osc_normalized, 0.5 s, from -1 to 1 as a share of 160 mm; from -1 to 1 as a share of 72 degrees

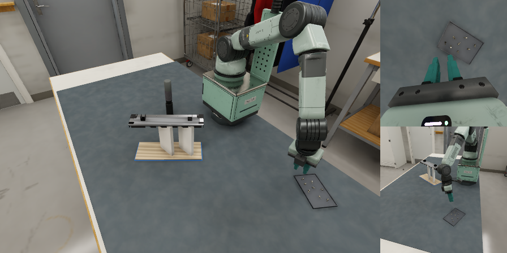R 81 493 863, -28 5 -96, -20 98 10, 22. Camera 703 676 1482, -42 -64 -65, -84 55 0

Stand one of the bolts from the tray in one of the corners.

[-0.301, 0.051, -0.334, -0.085, 0.094, -0.140, 0.54]
